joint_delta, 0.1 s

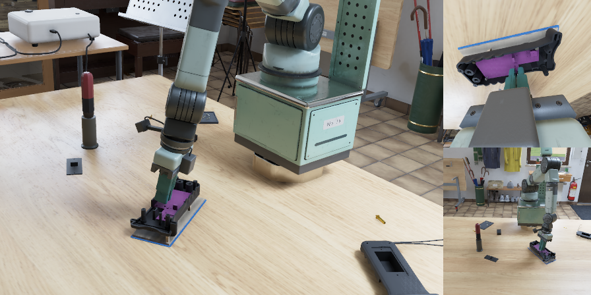R joints -18 50 -4 116 -38 12 -69, 428 39 820, 11 -17 -98, 85 52 1, 6. Camera 1019 914 1405, -59 -70 -40, -78 63 6

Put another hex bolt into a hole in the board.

R490508491499496491505494
